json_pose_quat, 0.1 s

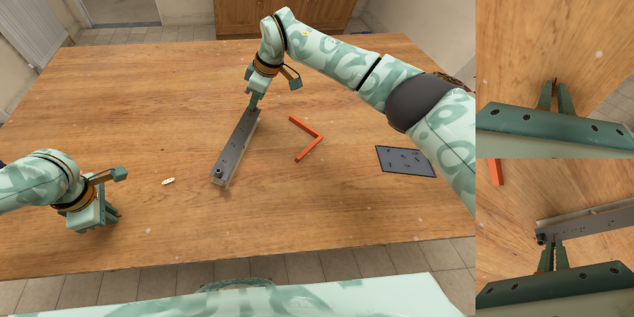R 629 -91 101, 9 19 -98, -89 47 1, 6. L 346 294 20, 0 0 -100, -96 -28 0, 13. Base. Camera 171 -6 515, 54 -5 -84, -8 -100 0
{"right": {"position": [0.629, -0.091, 0.101], "rotation": [0.087, -0.514, 0.851, 0.058], "gripper": 0.006}, "left": {"position": [0.346, 0.294, 0.020], "rotation": [0.000, 0.801, -0.599, -0.002], "gripper": 0.013}, "base": [0.000, 0.000, 0.000]}

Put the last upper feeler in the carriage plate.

{"right": {"position": [0.629, -0.091, 0.099], "gripper": 0.000}, "left": {"position": [0.346, 0.294, 0.016]}}
